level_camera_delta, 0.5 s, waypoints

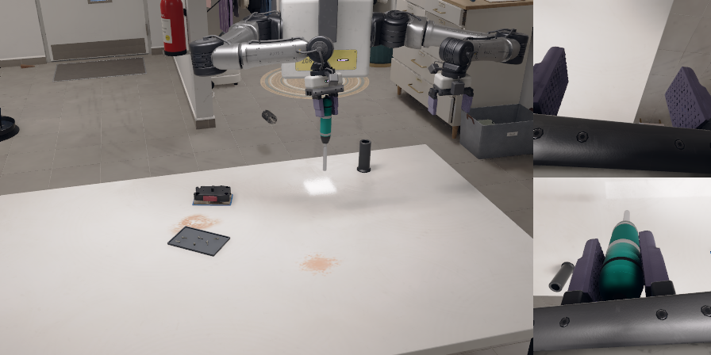R 157 633 1604, 10 96 -25, -93 0 -37, 32. L 534 672 1715, 0 100 0, 99 0 15, 94. Base. Camera 948, -1 46 89, 100 2 0

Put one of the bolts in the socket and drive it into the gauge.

R501499500500500500468 L501500499500500500500 B598521331
